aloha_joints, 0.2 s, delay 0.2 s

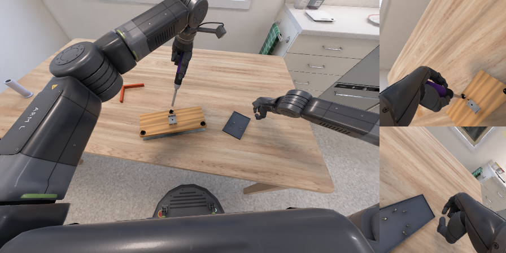R joints 76 75 -90 116 44 -55 64, 471 -353 57, 0 1 -100, 99 -12 0, 1, tips 17 36 106, 18 59 108, 7 44 74, -10 40 66, -21 39 60. L joints 98 -2 -78 52 67 -101 38, 574 1 223, -38 30 -88, -91 7 41, 21, tips 15 -26 124, 24 -60 125, 6 -64 125, -11 -42 57, -22 -42 51. Torso joints 243. Base. Head -3 53. Camera 109 -7 557, 53 -3 -85, -6 -100 0
[1.715, -0.030, -1.359, 0.907, 1.164, -1.769, 0.656, 0.22, 0.015, -0.026, 0.124, 0.024, -0.060, 0.125, 0.006, -0.064, 0.125, -0.011, -0.042, 0.057, -0.022, -0.042, 0.051, 1.335, 1.312, -1.563, 2.022, 0.771, -0.965, 1.110, 0.01, 0.017, 0.036, 0.106, 0.018, 0.059, 0.108, 0.007, 0.044, 0.074, -0.010, 0.040, 0.066, -0.021, 0.039, 0.060, 0.243, 0.000, 0.000, 0.000, -0.059, 0.922]

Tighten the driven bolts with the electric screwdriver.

[1.716, -0.032, -1.359, 0.905, 1.164, -1.770, 0.655, 0.07, 0.015, -0.048, 0.117, 0.022, -0.049, 0.121, 0.006, -0.054, 0.121, -0.011, -0.042, 0.056, -0.021, -0.041, 0.051, 1.335, 1.312, -1.563, 2.022, 0.771, -0.965, 1.110, 0.01, 0.017, 0.035, 0.106, 0.018, 0.059, 0.108, 0.006, 0.044, 0.074, -0.010, 0.040, 0.066, -0.021, 0.039, 0.060, 0.243, 0.000, 0.000, 0.000, -0.059, 0.922]
